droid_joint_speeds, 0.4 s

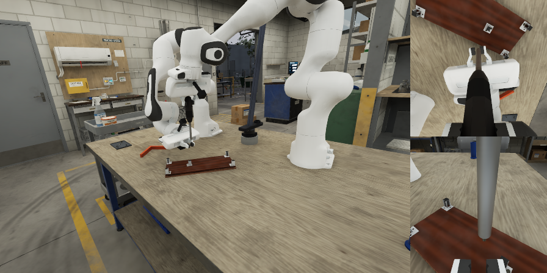R joints -1 25 24 143 103 59 12, 413 -43 856, -3 95 -30, 100 3 0, 14. L joints 11 -8 32 134 25 46 -70, 416 -15 1060, -3 -28 -96, 99 -12 1, 28. Camera 923 667 1168, -62 -72 -30, -74 67 -7

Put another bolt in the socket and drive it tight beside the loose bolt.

[0.31, -0.04, 0.17, 0.03, 1.46, -0.60, -0.43, 0.83, -0.14, 0.10, 0.11, -0.10, -0.33, -0.20, 1.18, 1.00]
